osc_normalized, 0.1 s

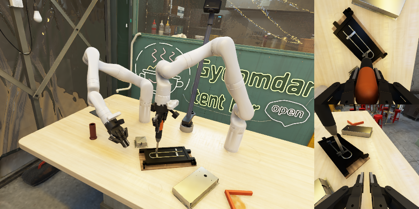R 492 -216 863, 13 79 -60, 99 -17 0, 12. L 412 -54 983, -1 -1 -100, 100 -8 -1, 35. Camera 1173 251 1484, -83 -36 -42, -43 90 8

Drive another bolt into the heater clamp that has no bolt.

[0.000, 0.000, 0.000, 0.000, 0.000, 0.000, 0.72, 0.006, 0.006, -0.006, 0.000, 0.000, 0.000, 0.41]
